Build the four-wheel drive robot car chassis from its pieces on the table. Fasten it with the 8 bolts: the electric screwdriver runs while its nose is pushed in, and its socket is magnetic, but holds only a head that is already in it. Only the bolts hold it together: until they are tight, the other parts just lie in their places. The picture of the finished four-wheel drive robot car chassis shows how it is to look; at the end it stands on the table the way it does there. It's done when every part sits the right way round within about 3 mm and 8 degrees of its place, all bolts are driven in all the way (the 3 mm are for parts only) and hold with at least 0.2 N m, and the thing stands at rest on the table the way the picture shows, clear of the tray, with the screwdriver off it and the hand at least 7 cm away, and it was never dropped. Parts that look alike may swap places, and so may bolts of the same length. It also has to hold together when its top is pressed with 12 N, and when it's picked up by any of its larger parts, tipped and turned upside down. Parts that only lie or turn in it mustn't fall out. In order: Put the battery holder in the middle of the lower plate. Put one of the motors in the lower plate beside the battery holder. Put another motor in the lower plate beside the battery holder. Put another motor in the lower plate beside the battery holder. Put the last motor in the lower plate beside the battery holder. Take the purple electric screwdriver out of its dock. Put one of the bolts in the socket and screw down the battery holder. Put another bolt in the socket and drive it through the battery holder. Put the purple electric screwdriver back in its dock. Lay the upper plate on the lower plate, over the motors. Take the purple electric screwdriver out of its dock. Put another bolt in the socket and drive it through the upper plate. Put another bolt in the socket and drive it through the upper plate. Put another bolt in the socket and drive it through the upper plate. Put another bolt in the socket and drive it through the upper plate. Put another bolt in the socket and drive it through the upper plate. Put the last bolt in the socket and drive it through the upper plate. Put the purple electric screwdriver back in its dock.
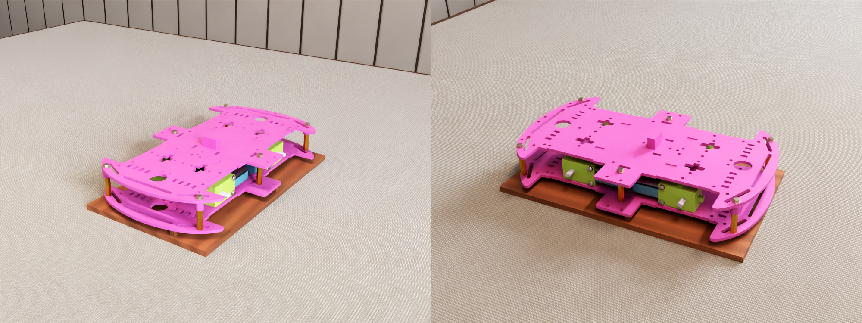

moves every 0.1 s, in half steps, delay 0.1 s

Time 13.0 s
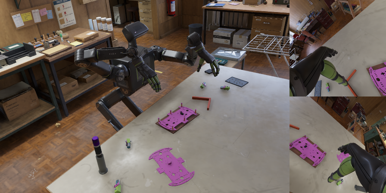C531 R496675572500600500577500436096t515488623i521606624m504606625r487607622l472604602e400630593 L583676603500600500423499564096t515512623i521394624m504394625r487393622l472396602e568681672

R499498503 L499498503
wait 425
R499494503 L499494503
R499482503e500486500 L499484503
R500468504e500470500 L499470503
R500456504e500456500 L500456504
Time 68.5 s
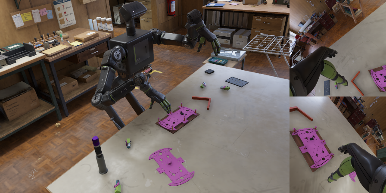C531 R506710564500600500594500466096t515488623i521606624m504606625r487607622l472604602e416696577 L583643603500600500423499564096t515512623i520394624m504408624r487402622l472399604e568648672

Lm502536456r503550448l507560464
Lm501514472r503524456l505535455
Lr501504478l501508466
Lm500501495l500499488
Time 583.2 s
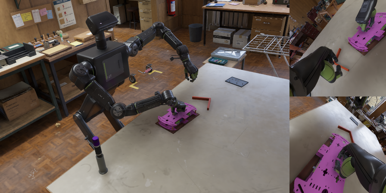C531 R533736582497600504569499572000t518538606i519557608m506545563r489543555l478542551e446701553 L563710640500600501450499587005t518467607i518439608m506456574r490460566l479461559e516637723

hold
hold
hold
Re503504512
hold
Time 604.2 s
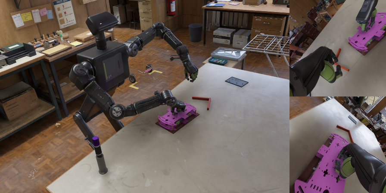C531 R532736582498600505572499569000t518538607i519556608m506545563r489543555l478542551e445700550 L563710640500600501450499587005t518467607i518439608m506456574r490460566l479461559e516637723

R498498501
R499496503502504499500
R498496501502508499500
R499498498500510500500
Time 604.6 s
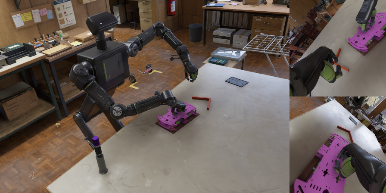C531 R532735582498600505572498570000t518538607i519556608m506545563r489543555l478542551e445700550 L563710640500600501450499587005t518467607i518439608m506456574r490460566l479461559e516637723

R498498497500510500500
hold
R498498497499500498500
R499498498499496498500
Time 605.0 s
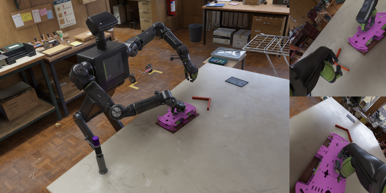C531 R532736582498600505575498566000t517538607i519556608m506545563r489543555l478542551e444701550 L563710640500600501450499587005t518467607i518439608m506456574r490460566l479461559e516637723

R502498499500492500500
R503498501500490500500
R500498500500492500500
R496496498
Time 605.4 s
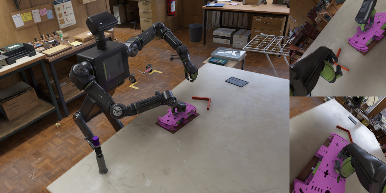C531 R533736582498600505571498570000t517538607i519556608m506545563r489543555l478542551e446699550 L563710640500600501450499587005t518467607i518439608m506456574r490460566l479461559e516637723

R493496497500502500500
R494498499500506500500
R496498500500510500500
R497496502500508500500
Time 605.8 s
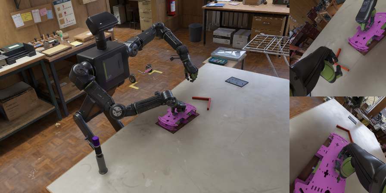C531 R533736582498600505573498569000t517538607i519556608m506545563r489543555l478542551e445700550 L563710640500600501450499587005t518467607i518439608m506456574r490460566l479461559e516637723

R497498502500500500500
R498498501500496500500
hold
hold
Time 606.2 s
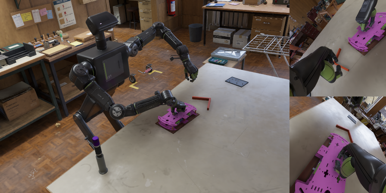C531 R533736582497600505573499568000t517538607i519556608m506545563r489543555l478542551e445700550 L563710640500600501450499587005t518467607i518439608m506456574r490460566l479461559e516637723

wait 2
Re501508516
hold
Rt502506496
hold
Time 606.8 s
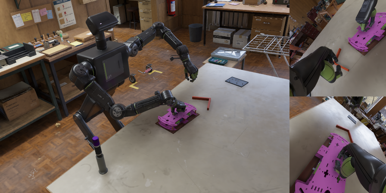C531 R533736582497600505573498568000t517538607i519556608m506545563r489543555l478542551e445701552 L563710640500600501450499587005t518467607i518439608m506456574r490460566l479461559e516637723

hold
hold
hold
hold
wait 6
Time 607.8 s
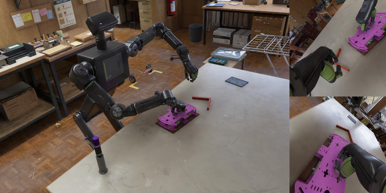C531 R533736582497600505573499568000t518538606i519556608m506545563r489543555l478542551e445701552 L563710640500600501450499587005t518467607i518439608m506456574r490460566l479461559e516637723

hold
Rt501506497
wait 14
R496498500
R494498502502504499500
hold
